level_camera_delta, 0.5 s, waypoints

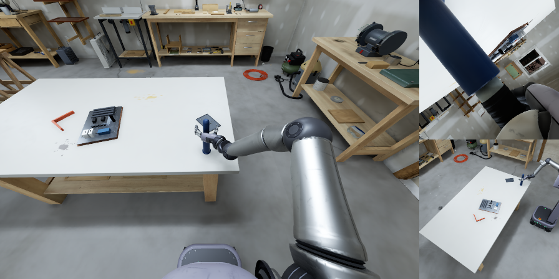R -12 515 509, -2 10 100, -99 12 -3, 81, tips 12 -11 103, 17 88 105, 3 89 105, -10 90 102. Base. Head 0 50. Camera 1412, 0 76 65, 100 0 0

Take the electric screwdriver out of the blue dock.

R500500514t500501500i500501499m500499500r500500500 B500500500
